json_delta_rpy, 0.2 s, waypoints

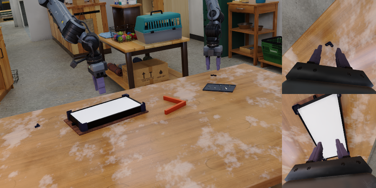R 396 -239 131, -2 5 -100, -98 -20 1, 44. L 98 418 49, -1 0 -100, 64 76 -1, 46. Base. Camera 1741 -319 583, -92 18 -35, 22 97 -10

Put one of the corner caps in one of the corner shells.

{"right": {"position": {"x": -0.9, "y": 0.1, "z": -0.7}, "rotation": {"roll": 0.2, "pitch": 0.2, "yaw": 0.0}}, "left": {"position": {"x": -0.3, "y": 0.3, "z": -5.5}, "rotation": {"roll": -0.2, "pitch": -0.4, "yaw": -0.2}}, "base": {"forward": -0.5, "left": -0.4, "turn_left": 0.0}}
